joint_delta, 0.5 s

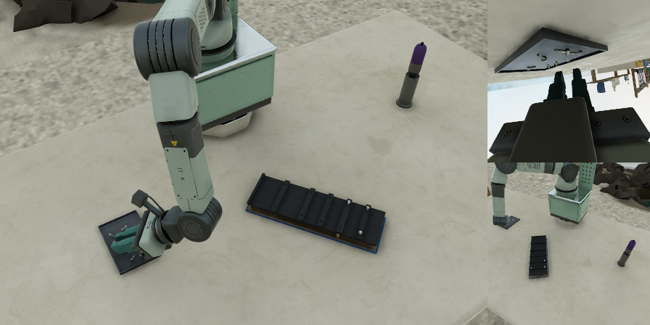R joints 37 72 9 92 -77 67 -17, 300 -420 39, -54 -63 -55, 76 -65 0, 14. Camera 944 -500 898, -59 36 -72, 53 85 -1

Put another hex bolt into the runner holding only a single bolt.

R498520500474509504496497
